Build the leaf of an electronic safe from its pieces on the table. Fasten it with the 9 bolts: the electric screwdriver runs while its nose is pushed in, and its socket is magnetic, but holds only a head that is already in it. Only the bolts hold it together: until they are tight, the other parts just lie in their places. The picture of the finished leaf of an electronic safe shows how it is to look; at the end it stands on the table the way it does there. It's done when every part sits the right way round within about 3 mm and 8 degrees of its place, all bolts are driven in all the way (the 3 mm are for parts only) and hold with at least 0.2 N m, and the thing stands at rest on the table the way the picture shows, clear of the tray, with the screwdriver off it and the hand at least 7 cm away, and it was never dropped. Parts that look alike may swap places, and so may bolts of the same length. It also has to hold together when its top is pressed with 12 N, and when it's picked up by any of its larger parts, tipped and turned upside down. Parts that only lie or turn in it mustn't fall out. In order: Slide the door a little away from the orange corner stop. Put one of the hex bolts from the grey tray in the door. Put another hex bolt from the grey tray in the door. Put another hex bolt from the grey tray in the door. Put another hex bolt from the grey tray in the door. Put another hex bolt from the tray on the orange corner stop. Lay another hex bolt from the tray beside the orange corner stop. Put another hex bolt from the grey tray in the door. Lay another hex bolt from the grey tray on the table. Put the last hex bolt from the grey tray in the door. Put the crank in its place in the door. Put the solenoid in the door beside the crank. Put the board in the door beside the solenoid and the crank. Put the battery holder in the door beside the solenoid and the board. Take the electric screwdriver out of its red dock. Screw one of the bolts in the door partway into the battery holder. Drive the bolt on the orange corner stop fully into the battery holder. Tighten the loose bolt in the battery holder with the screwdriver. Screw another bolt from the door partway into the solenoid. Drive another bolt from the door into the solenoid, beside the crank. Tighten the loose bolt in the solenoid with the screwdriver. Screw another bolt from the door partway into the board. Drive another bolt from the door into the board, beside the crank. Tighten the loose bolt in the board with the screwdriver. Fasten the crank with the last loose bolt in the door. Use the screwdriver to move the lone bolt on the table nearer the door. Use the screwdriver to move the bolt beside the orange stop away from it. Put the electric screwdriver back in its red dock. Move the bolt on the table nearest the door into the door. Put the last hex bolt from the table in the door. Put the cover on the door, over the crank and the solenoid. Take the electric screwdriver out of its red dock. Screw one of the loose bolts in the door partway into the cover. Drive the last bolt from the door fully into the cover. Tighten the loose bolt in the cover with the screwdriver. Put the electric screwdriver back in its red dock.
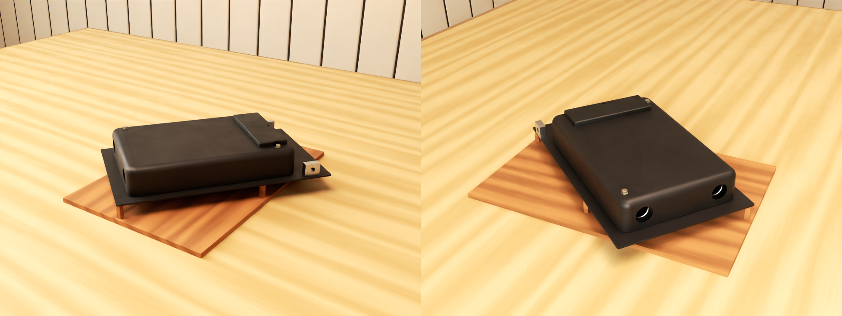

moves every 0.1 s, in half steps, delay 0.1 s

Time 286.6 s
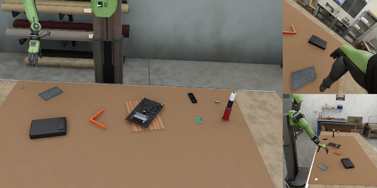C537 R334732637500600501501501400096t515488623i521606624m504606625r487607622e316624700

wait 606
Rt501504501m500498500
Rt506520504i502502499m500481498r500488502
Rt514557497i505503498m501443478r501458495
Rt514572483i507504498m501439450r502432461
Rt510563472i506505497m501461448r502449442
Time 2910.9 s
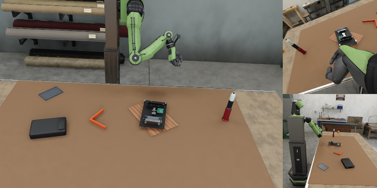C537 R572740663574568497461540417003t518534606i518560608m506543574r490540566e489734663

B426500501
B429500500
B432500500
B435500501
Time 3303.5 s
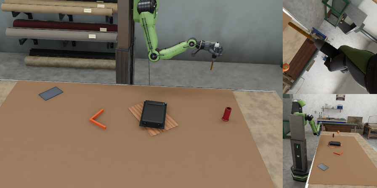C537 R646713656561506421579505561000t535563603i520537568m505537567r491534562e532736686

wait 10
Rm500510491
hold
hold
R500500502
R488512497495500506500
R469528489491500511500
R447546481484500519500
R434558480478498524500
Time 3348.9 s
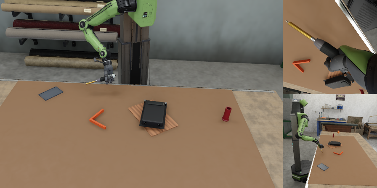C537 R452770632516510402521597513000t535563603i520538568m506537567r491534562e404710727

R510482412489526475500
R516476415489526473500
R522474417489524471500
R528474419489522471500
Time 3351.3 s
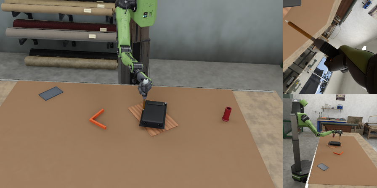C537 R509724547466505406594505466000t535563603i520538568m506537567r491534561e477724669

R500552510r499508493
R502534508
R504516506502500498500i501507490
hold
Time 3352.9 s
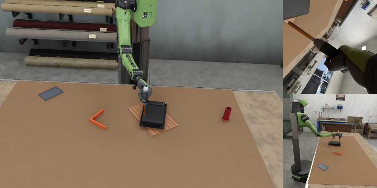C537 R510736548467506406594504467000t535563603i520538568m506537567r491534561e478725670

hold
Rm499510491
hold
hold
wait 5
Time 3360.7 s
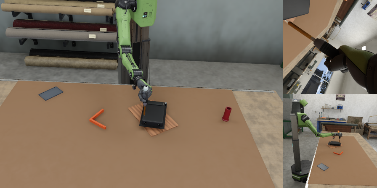C537 R510736548467506406594504467000t535563603i520538568m505537568r491534561e478725670

hold
hold
hold
Rm500509491
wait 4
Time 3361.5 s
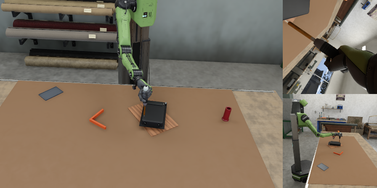C537 R510736548467506406594504467000t535563603i520538568m505537567r491534561e478725670

hold
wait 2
Rm500510492
hold
Rr499508493
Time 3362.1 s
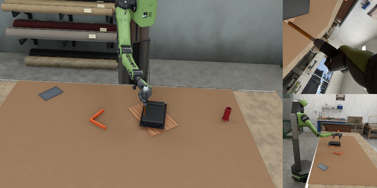C537 R510736548467506406594504467000t535563603i520538568m505537567r491534561e478725670

hold
hold
hold
hold
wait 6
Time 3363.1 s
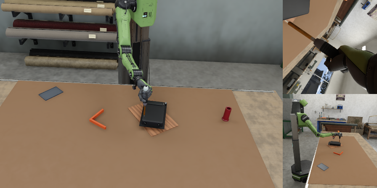C537 R510736548467506406594504467000t535563603i520538568m505537567r491534561e478725670

hold
hold
hold
hold
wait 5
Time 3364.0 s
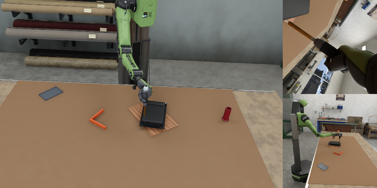C537 R510736548467506406594504467000t535563603i520538568m505537567r491534561e478725670

hold
hold
hold
hold
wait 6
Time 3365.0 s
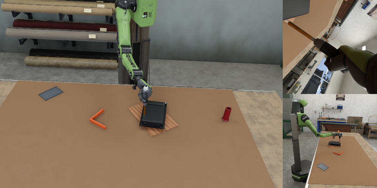C537 R510736548467506406594504467000t535563603i520538568m505537567r491534561e478725670

hold
R500504500
R500510498
R500512498
R500510500
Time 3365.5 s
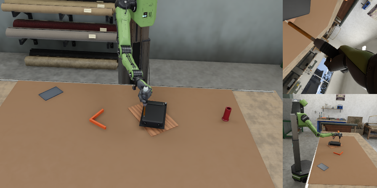C537 R509737548467506406594504467000t535563603i520538568m505537567r491534561e478725669

R500508502m500509491
R500506502
hold
R500500500
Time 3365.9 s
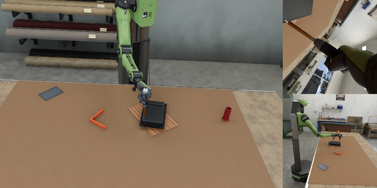C537 R509739548467506406594504467000t535563603i520538568m506536567r491534561e478724669

hold
hold
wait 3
Rm500510492
hold
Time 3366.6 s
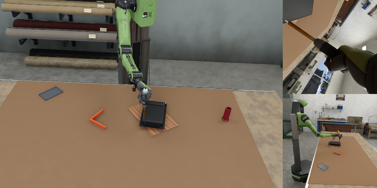C537 R509739547467505406594504467000t535563603i520538568m506536567r491534561e478724669

hold
hold
hold
hold
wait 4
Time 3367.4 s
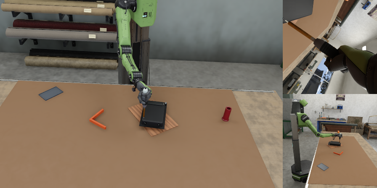C537 R509739547467505406594504467000t535563603i520538568m506537567r491534561e478724669

hold
hold
hold
hold
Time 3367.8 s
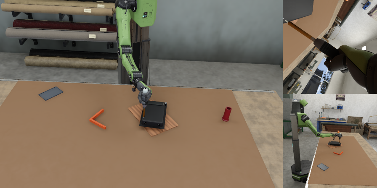C537 R509739547467505406594504467000t535563603i520538568m506537567r491534561e478724669

hold
hold
hold
Rm499510491
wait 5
Rm500510492
hold
hold
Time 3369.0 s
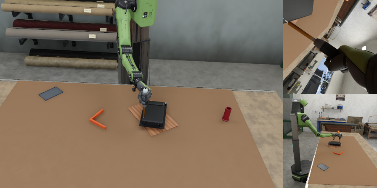C537 R509739547467505406594504467000t535563603i520538568m505537567r491534561e478724669

hold
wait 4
Rm501510491
hold
hold
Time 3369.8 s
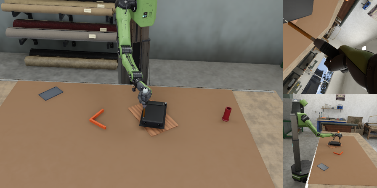C537 R509739547467505406594504467000t535563603i520538568m506537567r491534561e478724669

hold
hold
hold
hold
Rm499510492
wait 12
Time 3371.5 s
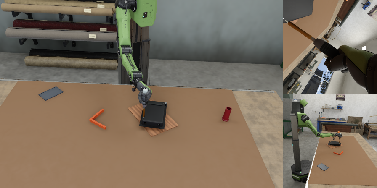C537 R509739547467505406594504467000t535563603i520538568m505537567r491534561e478724669

hold
Rm500510491
hold
hold
hold
Rr500508494
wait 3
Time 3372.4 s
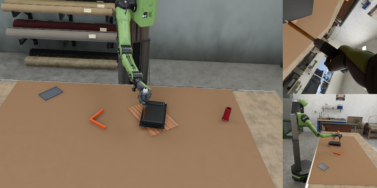C537 R509739547467505406594504467000t535563603i520538568m505537567r491534562e478724669

hold
Rm501510491r499508493
R502500502
R502502504
R502504504
hold
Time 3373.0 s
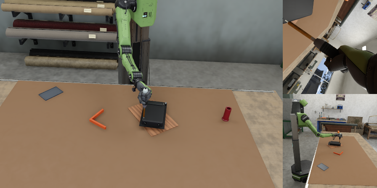C537 R509740548467506406594504467000t535563603i520538568m506537567r491534562e478724669

R500502502m500510491
hold
Rm499510492
hold
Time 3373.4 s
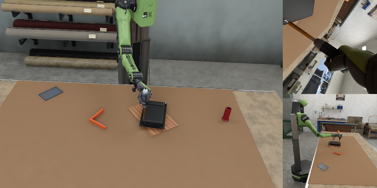C537 R509740548467505406594504467000t535563603i520538568m506537567r491534562e478725669

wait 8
Rm500509491
hold
hold
Rr499507493
hold
hold
R502500500
hold
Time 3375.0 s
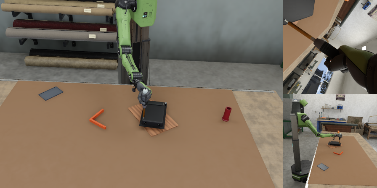C537 R509741548467505406594504467000t535563603i520537568m505536567r490534561e478725669

R502500502
R502500502
hold
R500500502m500510492
hold
R500500500
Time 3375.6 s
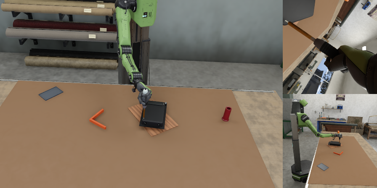C537 R509741548467506406594504467000t535563603i520538568m505537567r490534561e478725669

R502498500
hold
R504498502
hold
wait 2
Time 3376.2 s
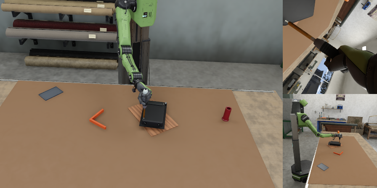C537 R509741548467506406594504467000t535563603i520538568m505537567r491534561e478724669

Rr500508493
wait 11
Rr499508493
hold
hold
hold
R500500502
hold
R500502502
R500504500
hold
hold
hold
hold
hold
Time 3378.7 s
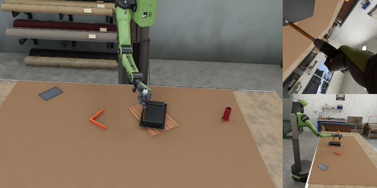C537 R509741548467506406594504467000t535563603i520538568m505537567r491534561e478724669

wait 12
R500500500
R500496500i500508491
R500492500
R498488500m500509491
R498486500
R498488502i501507490
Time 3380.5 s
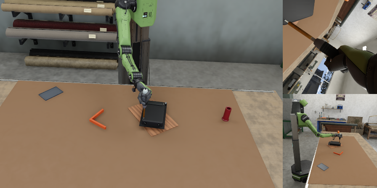C537 R509740548467506406594505467000t535564603i519538568m505537567r491534562e478725669

hold
R502500500
hold
hold
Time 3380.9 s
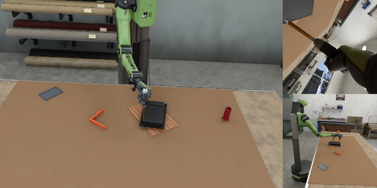C537 R509740548466506406594505467000t535564603i520538568m505537567r491534562e478725669

hold
hold
R502498502i501507490
hold
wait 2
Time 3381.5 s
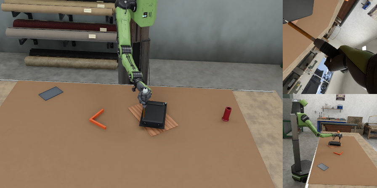C537 R509740548467505406594504467000t535564603i520538568m506537567r491534562e478724669

hold
Rm500510492
hold
hold
Rr499507493
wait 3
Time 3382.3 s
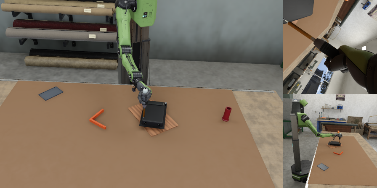C537 R509740548467505406594504467000t535564603i520538568m506537567r490534562e478724669

hold
hold
hold
hold
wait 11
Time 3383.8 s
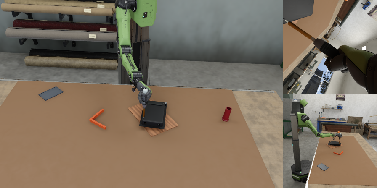C537 R509740548467505406594504467000t535564603i520538568m506537567r490534562e478724669

Rm499509491
hold
Ri502507490
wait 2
Ri501507490
Rm500510491
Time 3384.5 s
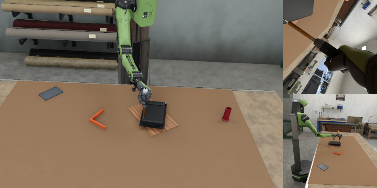C537 R509740548467505406594504467000t535564603i520538568m505536567r490534561e478724669

hold
hold
Rm500510492
Rr500508493
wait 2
Ri500507490
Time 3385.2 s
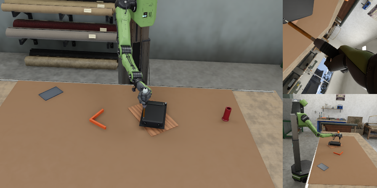C537 R509740548467505406594504467000t535564603i520538568m505537567r491534561e478724669

hold
hold
hold
hold
hold
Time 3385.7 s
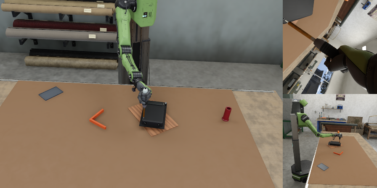C537 R509740548467505406594504467000t535564603i520538568m505537567r491534561e478724669

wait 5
Rr499507493
Rm501510491
Ri501507489
hold
hold
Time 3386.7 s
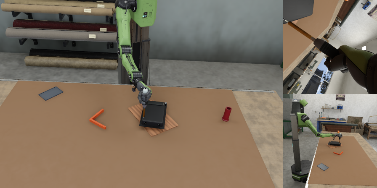C537 R509740548467505406594504467000t535564603i520538568m506537567r491534561e478724669

hold
Rm499510492
Ri501507490r499508493
hold
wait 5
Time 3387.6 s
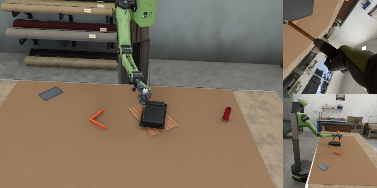C537 R509740548467505406594504467000t535564603i520537568m505537567r490534561e478724669

R502500502
R502502502
hold
R500502502
hold
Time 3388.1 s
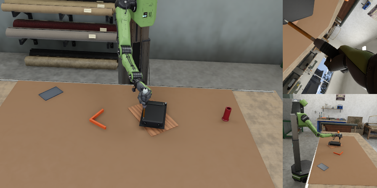C537 R509740548467505406594504467000t535564603i520537568m505537567r490534561e478725669

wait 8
Rm501510491
hold
hold
hold
Rm500510492r500508494
hold
Rm499510492
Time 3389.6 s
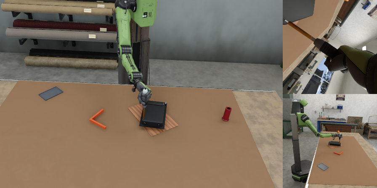C537 R509741548467505406594504467000t535564603i520537568m506537567r491534561e478725669

hold
R502498500
hold
Rr499508493
R502498502
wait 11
Rm500509491
Rr499507493
hold
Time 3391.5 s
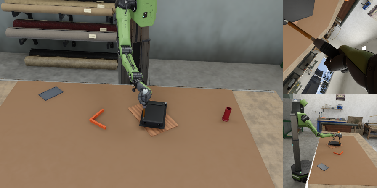C537 R509740548467506406594504467000t535564603i520538568m505537567r491534562e478724669

R502500502
hold
hold
R502500500
hold
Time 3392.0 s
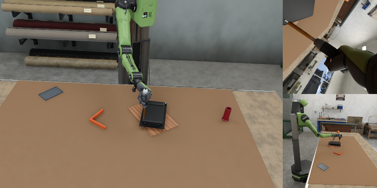C537 R509741548467505406594504467000t535564603i520537568m505536567r490534561e478725669

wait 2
R500498500
hold
R502500500i500507491
Rm500510492
R502498502
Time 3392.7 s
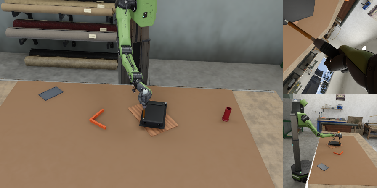C537 R509741547467506406594504467000t535564603i520538568m505536567r490534561e478724669

R500498502
hold
hold
hold
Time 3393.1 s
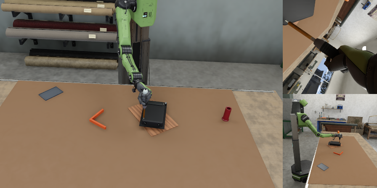C537 R509741547467506406594504467000t535564603i520538568m505537567r491534561e478724669

Ri501507490
hold
hold
hold
Rr500508493
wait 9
Ri501507490
hold
R502500502
R502502502
R502504504r499508493
hold
R500500502
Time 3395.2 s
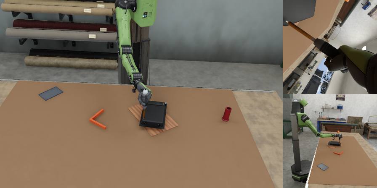C537 R509742548467505406594505467000t535564603i520538568m505537567r491534561e478724669

hold
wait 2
R502498502502500500500
hold
hold
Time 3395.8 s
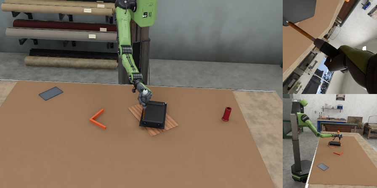C537 R509742548467506406594505467000t535564603i520538568m505537567r491534561e478724669

hold
hold
hold
hold
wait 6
